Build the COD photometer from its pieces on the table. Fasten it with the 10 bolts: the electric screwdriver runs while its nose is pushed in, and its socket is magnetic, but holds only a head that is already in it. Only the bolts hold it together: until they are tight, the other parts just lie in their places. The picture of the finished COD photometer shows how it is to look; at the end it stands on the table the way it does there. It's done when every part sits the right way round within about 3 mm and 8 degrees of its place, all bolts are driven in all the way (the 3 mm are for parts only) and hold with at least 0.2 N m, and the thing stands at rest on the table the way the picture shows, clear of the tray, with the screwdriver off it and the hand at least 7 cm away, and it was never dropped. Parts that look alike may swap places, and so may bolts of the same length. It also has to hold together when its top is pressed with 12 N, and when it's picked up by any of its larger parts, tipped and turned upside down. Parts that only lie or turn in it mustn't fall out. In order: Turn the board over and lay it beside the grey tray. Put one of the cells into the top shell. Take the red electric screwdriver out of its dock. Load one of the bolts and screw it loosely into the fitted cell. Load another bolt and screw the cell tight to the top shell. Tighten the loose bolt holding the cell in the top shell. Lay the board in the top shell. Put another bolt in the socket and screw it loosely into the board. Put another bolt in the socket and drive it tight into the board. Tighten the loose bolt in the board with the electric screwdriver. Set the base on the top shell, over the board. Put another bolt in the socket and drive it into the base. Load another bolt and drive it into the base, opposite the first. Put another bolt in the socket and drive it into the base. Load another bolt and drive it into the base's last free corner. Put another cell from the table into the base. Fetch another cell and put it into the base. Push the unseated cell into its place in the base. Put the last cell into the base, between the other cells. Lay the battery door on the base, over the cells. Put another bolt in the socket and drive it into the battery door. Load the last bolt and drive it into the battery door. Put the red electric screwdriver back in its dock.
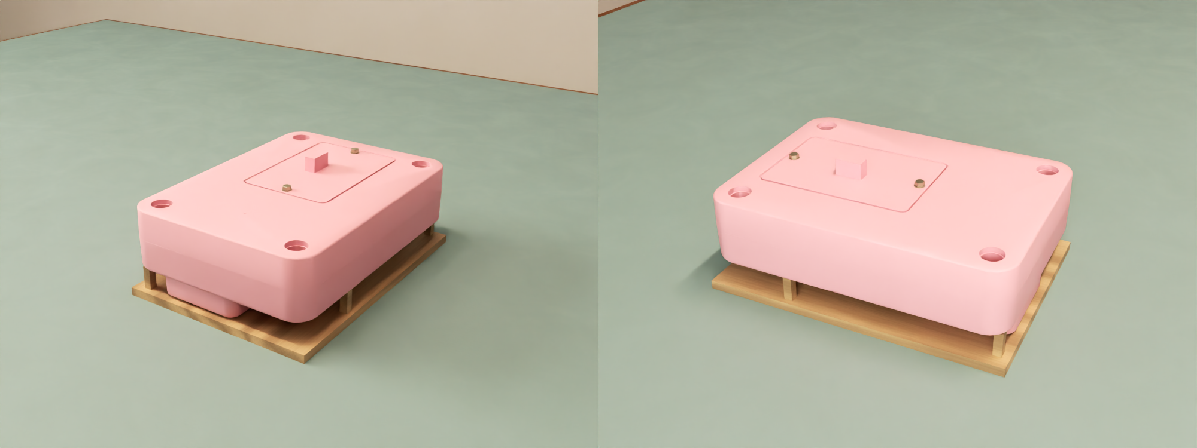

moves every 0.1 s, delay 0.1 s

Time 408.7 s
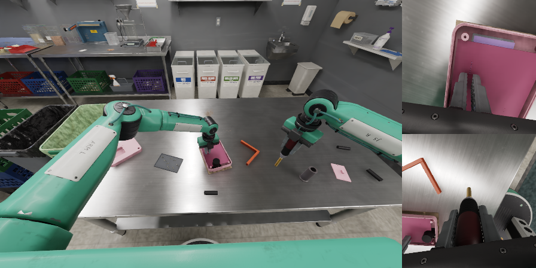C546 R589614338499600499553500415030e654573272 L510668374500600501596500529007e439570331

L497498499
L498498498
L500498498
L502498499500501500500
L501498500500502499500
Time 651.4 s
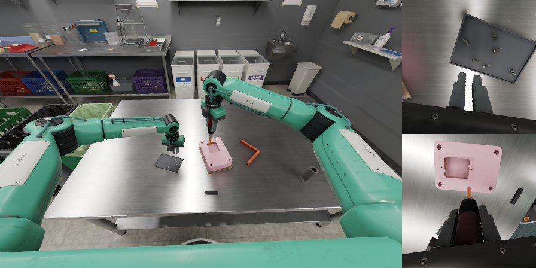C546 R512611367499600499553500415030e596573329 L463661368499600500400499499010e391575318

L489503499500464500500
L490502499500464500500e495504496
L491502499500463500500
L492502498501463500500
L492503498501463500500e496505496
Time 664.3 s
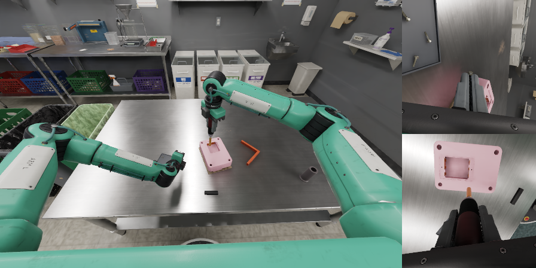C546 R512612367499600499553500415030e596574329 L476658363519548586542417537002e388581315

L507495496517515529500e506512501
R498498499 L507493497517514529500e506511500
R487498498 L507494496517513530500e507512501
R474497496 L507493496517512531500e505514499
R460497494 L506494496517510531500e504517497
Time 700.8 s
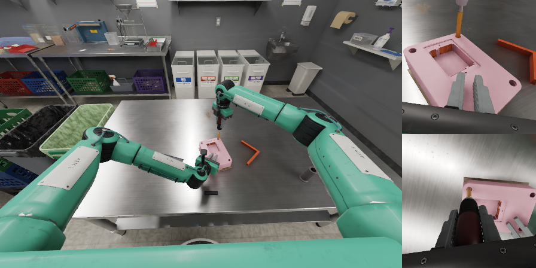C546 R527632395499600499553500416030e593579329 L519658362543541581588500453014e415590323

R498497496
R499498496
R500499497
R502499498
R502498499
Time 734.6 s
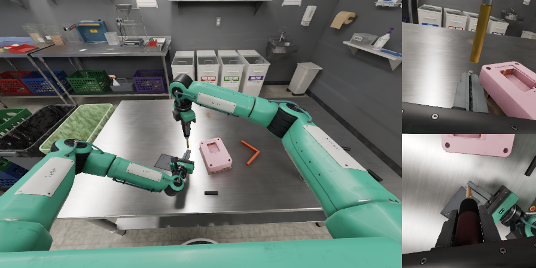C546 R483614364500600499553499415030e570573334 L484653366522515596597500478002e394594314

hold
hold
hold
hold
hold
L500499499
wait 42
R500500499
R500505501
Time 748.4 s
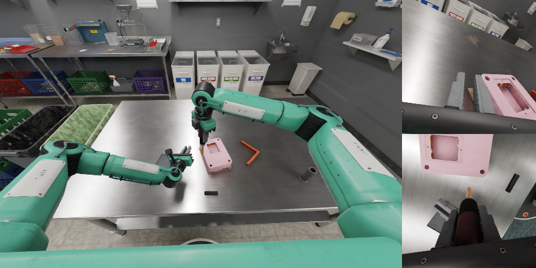C546 R506619352499600499553500415030e596575329 L482652374525527593591461487014e388593311

R526521485 L509498517473497477500
R513518491 L511497513469498481500e499474510
R503512495 L513497508467498485500
L514498503465499489500e514452521
R500499499 L515498500467500494500
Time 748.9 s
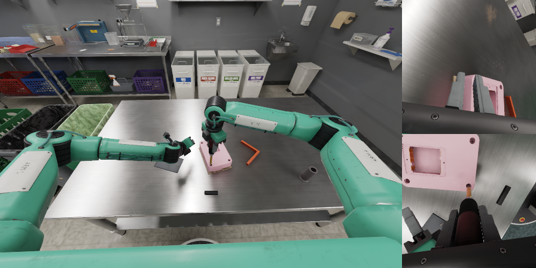C546 R513626348500600499553499415030e603579325 L488652381535563569574436521014e389578316

L514498497471501497500e528444523
Re500499501 L513500495474502499500e530454519
L511498496476502500500e526470513
L511497495477502501500e521490509
L511499492476502502500e517512506
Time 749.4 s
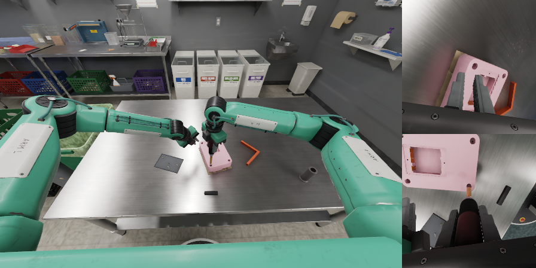C546 R513627348500600499553500415030e603579325 L495652380538586533573450547014e400561324

Re499505501 L514499490473504503500e519525506
L517497487469506504500
L520498484466508505500
L521494484466509505500
L518499483470509505500
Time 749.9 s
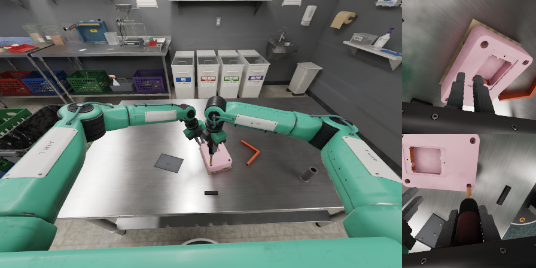C546 R513626348500600499553499415030e603579325 L504650374531592478581486556014e418571328

L513510485479506503500
L507521489489503502500e533520500
L502524492496501501500
L500518494
L499509496
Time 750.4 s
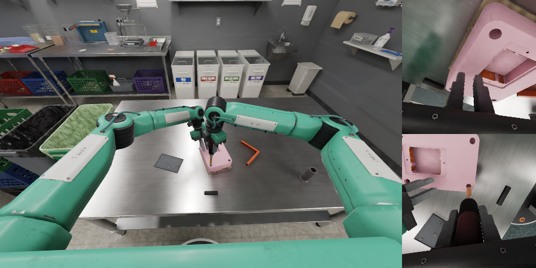C546 R513626348500600499553499415030e603579325 L508659369527586457585500553014e432580328

hold
hold
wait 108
R500499499
R500503499
R501507499
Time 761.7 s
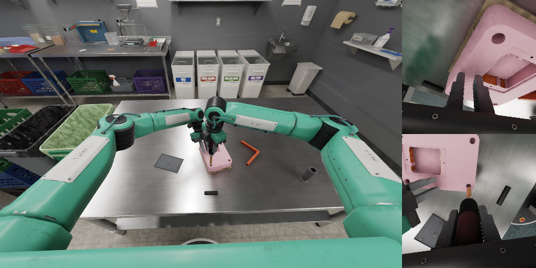C546 R513627348500600499553500415030e603579325 L508659369527587458585500553014e432580328

R501509500
R501507500
R500503500
R499500499
hold
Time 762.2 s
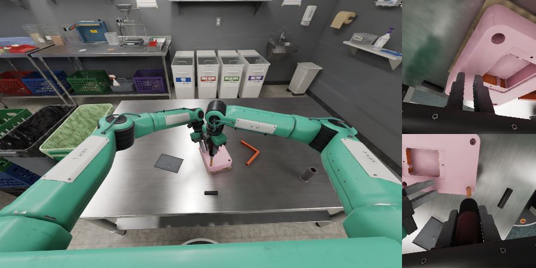C546 R514630349500600499553499415030e603581324 L508659369527587458585500553014e432580328

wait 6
R500500499
R500501499
R500501499
R500501499
R500501499
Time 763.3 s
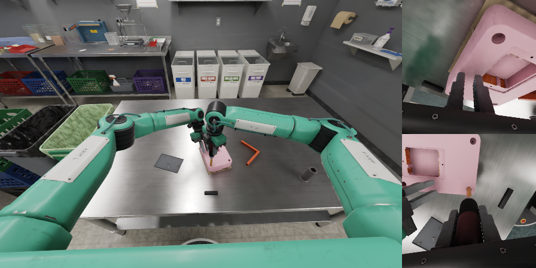C546 R514631348499600499553499415030e603581324 L508659369527587458585500553014e432580329

R500502500
R500502500
hold
R500502499
R499502500
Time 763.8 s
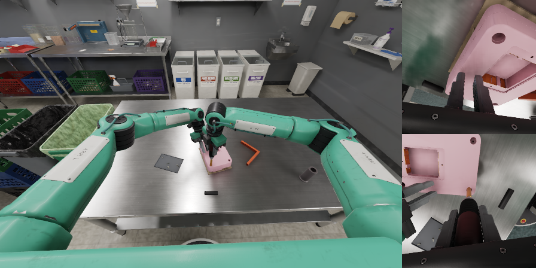C546 R514633349499600499553499415030e603582324 L508659369527587458585500553014e432580329

R499502501 L500500499
hold
R499502500
R498502499502500500500
hold
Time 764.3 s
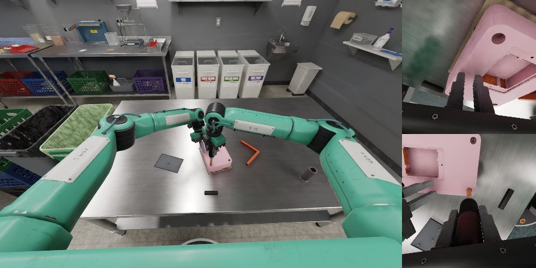C546 R513633349500600498553498415030e602582324 L508660369527587458585500553014e432580329

R500501498
R501501497
R502501497
R502501499
R502501500
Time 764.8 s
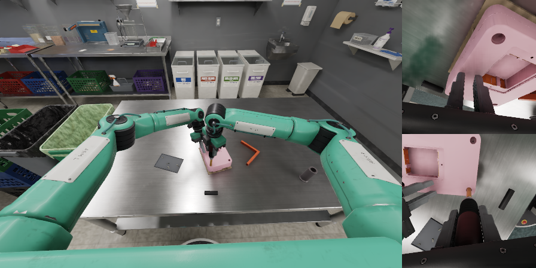C546 R514633348499600500553500415030e604582324 L508659369527587458585500553014e432580329

R501501501
R500500501
R499500501
hold
R499500499
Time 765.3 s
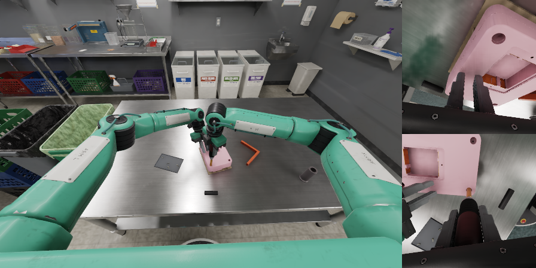C546 R514633349499600498553499415030e603582324 L508659369527587458585500553014e432580329

R500500498
hold
hold
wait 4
R500501499
R500503499
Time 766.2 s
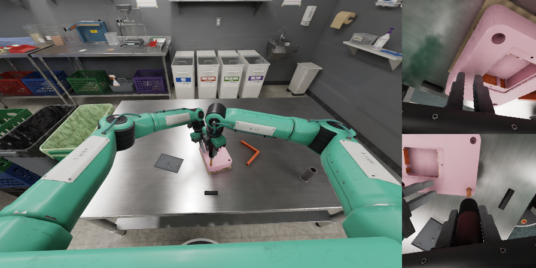C546 R514633348499600499553500415030e603582324 L508659369527587458585500553014e432580329

R500505499
hold
hold
hold
hold
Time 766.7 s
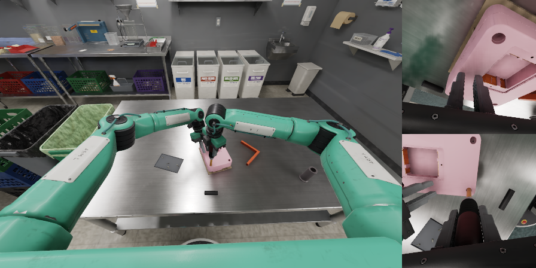C546 R514634349499600499553500415030e603583324 L508659369527587458585500553014e432580329

hold
hold
hold
hold
hold
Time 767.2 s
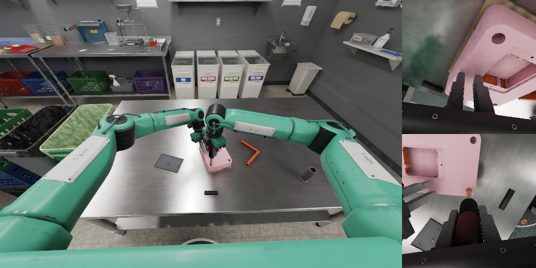C546 R514634349499600499553500415030e603583324 L508659369527587458585500553014e432580329

hold
hold
hold
hold
hold
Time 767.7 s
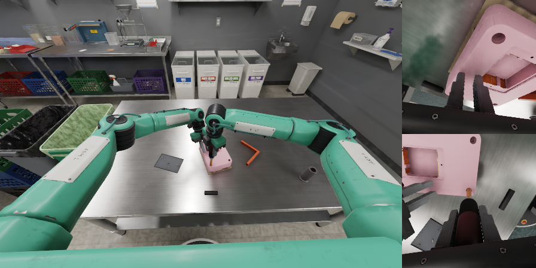C546 R514634349499600499553500415030e603583324 L508659369527587458585500553014e432580329

hold
hold
hold
hold
hold
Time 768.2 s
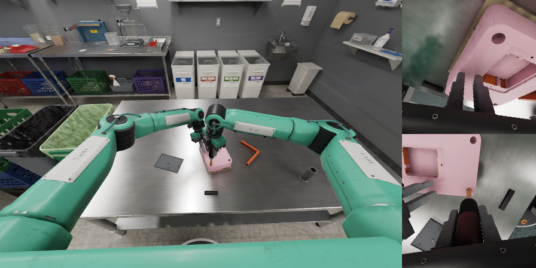C546 R514634349499600499553500415030e603583324 L508659369527587458585500553014e432580329

hold
hold
hold
hold
hold
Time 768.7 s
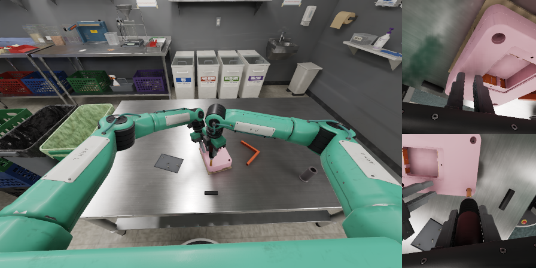C546 R514634349499600499553500415030e603583324 L508659369527587458585500553014e432580329

hold
hold
hold
R501503499
R501504499
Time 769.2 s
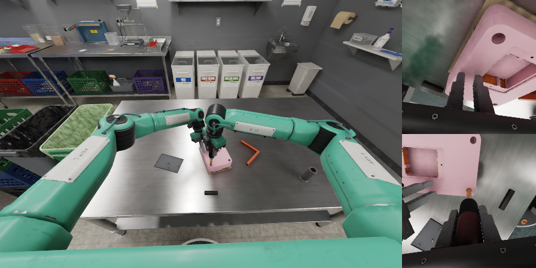C546 R514634349499600499553500415030e603583324 L508659369527587458585500553014e432580329

hold
R500504499
hold
hold
R500504499
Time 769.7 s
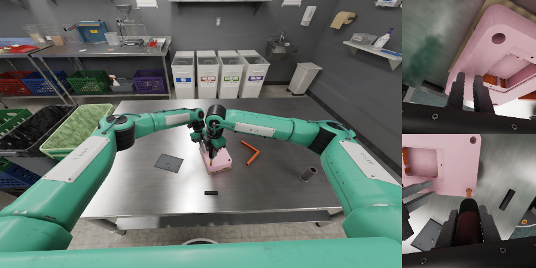C546 R514635349499600500553500415030e603583324 L508659369527587458585500553014e432580329

hold
hold
R500504499
hold
hold
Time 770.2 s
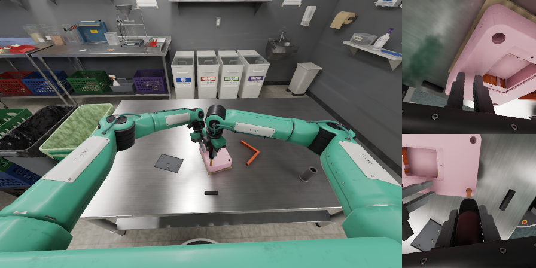C546 R514635349499600500553500415030e603583324 L508659369527587458585500553014e432580329

R500504499
hold
R500505499
hold
hold
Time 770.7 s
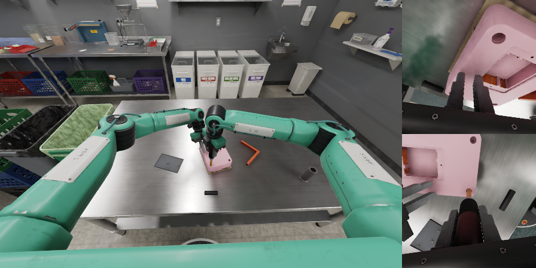C546 R514635349499600500553500415030e603583324 L508659369527587458585500553014e432581329

hold
hold
hold
hold
hold
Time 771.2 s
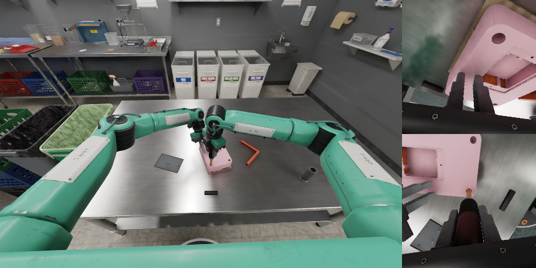C546 R514635349499600499553500415030e603583324 L508659369527587458585500553014e432581329

hold
R501505499
hold
hold
R500504499
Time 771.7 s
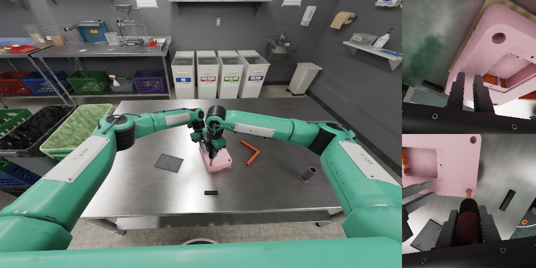C546 R514635349499600500553500415030e604584324 L508659369527587458585500553014e432581329

hold
R500504499
hold
R500505499
hold
